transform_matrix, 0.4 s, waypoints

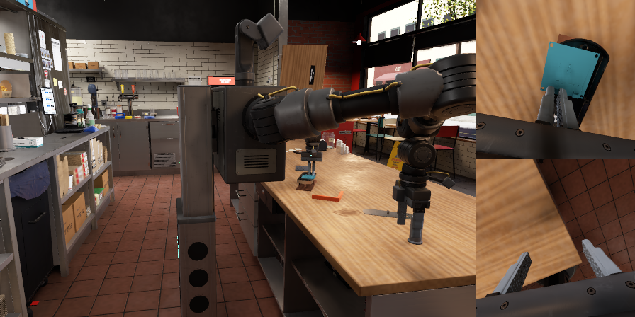R 450 -298 911, 0 0 -100, -26 -96 0, 82. L 563 610 839, 1 0 -100, -85 53 -1, 7. Base. Camera -178 -1043 1272, 19 96 -19, 98 -19 0
right matrix: 0.965 -0.264 0.004 0.450 -0.264 -0.965 0.000 -0.298 0.004 -0.001 -1.000 0.911; gripper: 0.082
left matrix: -0.526 -0.851 0.009 0.563 -0.851 0.526 -0.003 0.610 -0.002 -0.010 -1.000 0.839; gripper: 0.007
base: 0.000 0.000 0.000

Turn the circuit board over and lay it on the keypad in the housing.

left matrix: -0.527 -0.850 0.009 0.559 -0.850 0.527 -0.004 0.614 -0.002 -0.010 -1.000 0.837; gripper: 0.000
